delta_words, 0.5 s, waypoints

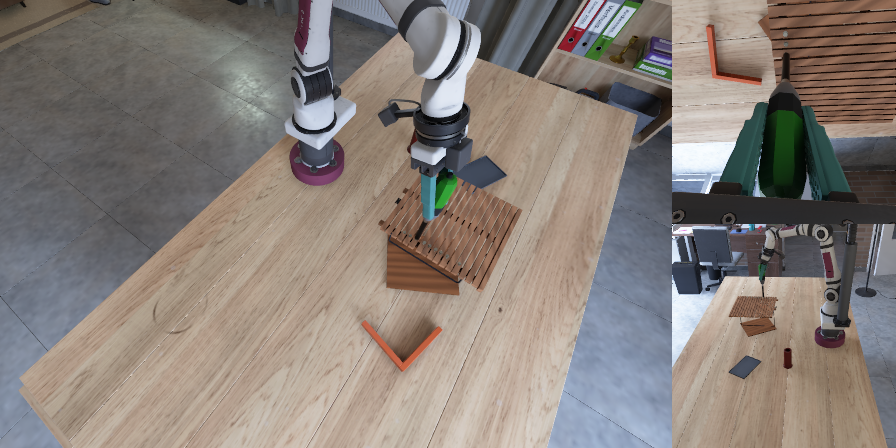R 172 419 279, 21 96 -20, 71 -1 71, 31. Camera 725, 0 87 50, 100 0 0

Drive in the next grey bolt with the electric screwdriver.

R down 1 tipaway 0 close 30
